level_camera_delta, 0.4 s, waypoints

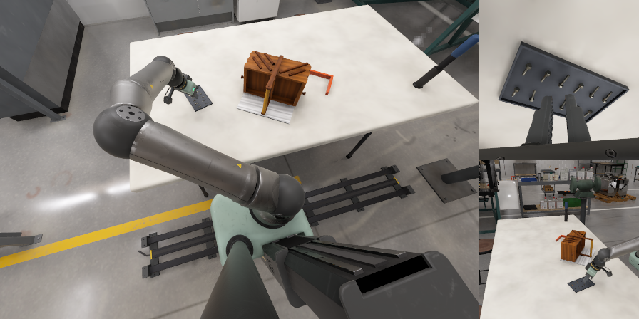R -220 579 595, 18 90 39, -91 0 42, 13. Base. Camera 622, 0 91 40, 100 0 0

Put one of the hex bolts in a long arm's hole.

R500499488518548486500 B500500500
